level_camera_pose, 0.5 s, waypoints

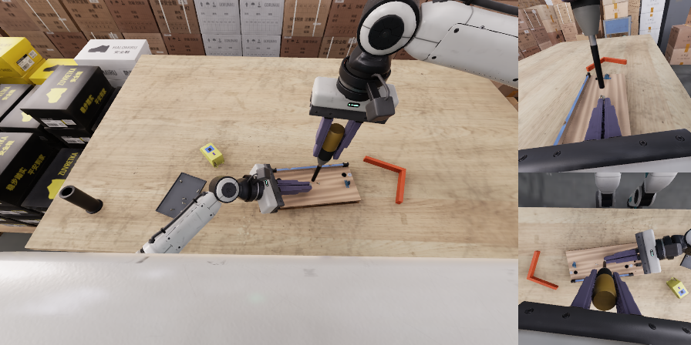R 155 374 284, 0 100 -1, -99 0 17, 34. L 141 547 281, 87 43 24, 27 0 -96, 2. Base. Camera 594, 0 86 52, 100 0 0
R539593321500600499401500517034 L535637320587543524527500404002 B500500500

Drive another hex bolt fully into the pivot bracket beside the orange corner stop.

R539596321500600499402500517024 L535637320587543524526500404003
